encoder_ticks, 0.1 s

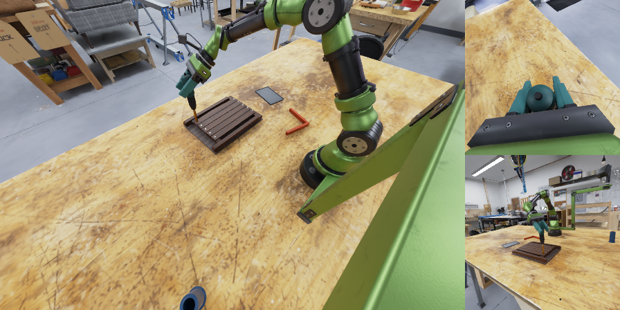R joints -6 36 1 80 40 63 68, 547 219 200, 25 72 -64, 94 -34 -1, 41. Camera 32 450 536, 41 -40 -82, -69 -72 0
1978,2459,2061,2954,2507,2770,2826,41

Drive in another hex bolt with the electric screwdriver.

1978,2462,2062,2957,2508,2766,2824,32
